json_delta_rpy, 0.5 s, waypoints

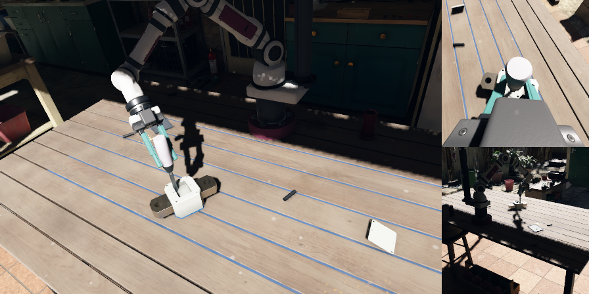R 452 -78 160, 27 60 -75, 90 -43 -1, 33. Camera 872 454 650, -63 -51 -59, -54 83 -14

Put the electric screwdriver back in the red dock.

{"arm": {"position": {"x": -23.2, "y": 30.5, "z": -3.0}, "rotation": {"roll": -15.2, "pitch": -11.3, "yaw": 1.8}, "grip": 0.00}}
